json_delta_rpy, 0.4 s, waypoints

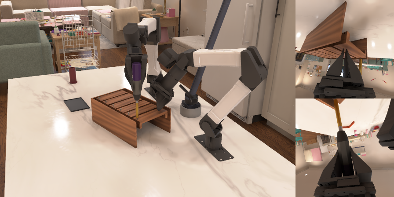R 333 173 1007, 23 84 -50, -97 26 0, 30. L 219 131 885, 55 -28 -79, 45 89 0, 5. Camera 699 1231 1443, -33 -86 -40, -93 36 0

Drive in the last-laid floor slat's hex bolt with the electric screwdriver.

{"right": {"position": {"x": 0.0, "y": 0.0, "z": -4.0}, "rotation": {"roll": 0.0, "pitch": 0.1, "yaw": 0.0}, "grip": 0.28}, "left": {"position": {"x": -1.0, "y": -0.6, "z": 1.0}, "rotation": {"roll": -0.1, "pitch": 0.3, "yaw": -0.6}}}
